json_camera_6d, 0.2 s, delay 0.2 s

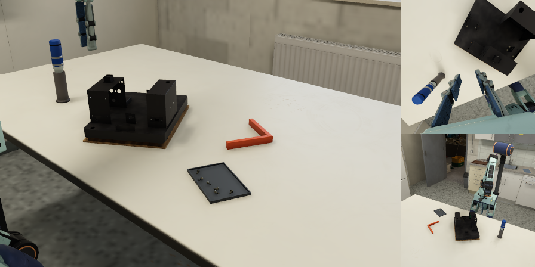R -331 -272 1255, 0 91 43, 58 35 -74, 43. Base. Camera 514, 0 -91 -42
{"arm": {"position": [-0.331, -0.272, 1.255], "rotation": [0.815, -0.245, 0.525, 0.579, 0.347, -0.738], "gripper": 0.043}, "base": [0.000, 0.000, 0.000]}

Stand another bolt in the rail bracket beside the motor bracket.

{"arm": {"position": [-0.266, -0.229, 1.203], "rotation": [0.913, -0.174, 0.368, 0.408, 0.385, -0.828], "gripper": 0.039}, "base": [0.000, 0.000, 0.000]}
